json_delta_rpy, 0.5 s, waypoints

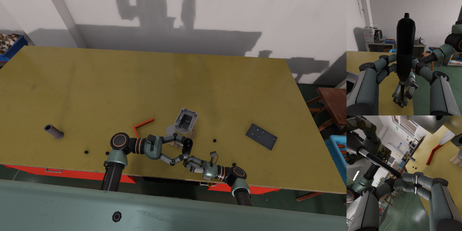R 321 -19 117, 17 98 9, 61 -3 -79, 0, tips 0 -5 128, 12 4 130, -12 4 130. L 323 -17 256, 0 -100 0, -100 0 0, 26, tips 0 21 145, 12 -22 146, -12 -22 147. Base. Camera 121 6 799, 54 5 -84, 10 -100 0

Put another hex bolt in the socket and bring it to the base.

{"right": {"position": {"x": 2.0, "y": 0.2, "z": -2.0}, "rotation": {"roll": -4.8, "pitch": -9.0, "yaw": -12.1}, "thumb": {"thumb_x": 0.0, "thumb_y": 1.0, "thumb_z": -1.0}, "index": {"index_x": 0.0, "index_y": -1.8, "index_z": -1.4}, "middle": {"middle_x": 0.0, "middle_y": -1.2, "middle_z": -0.7}}, "left": {"position": {"x": 0.1, "y": 0.3, "z": 0.5}, "rotation": {"roll": -0.1, "pitch": 0.4, "yaw": -0.5}, "grip": 0.09, "thumb": {"thumb_x": 0.0, "thumb_y": -23.4, "thumb_z": -10.2}, "index": {"index_x": 0.0, "index_y": 19.6, "index_z": -7.3}, "middle": {"middle_x": 0.0, "middle_y": 19.1, "middle_z": -6.2}}, "base": {"forward": 0.0, "left": 0.2, "turn_left": 0.0}}
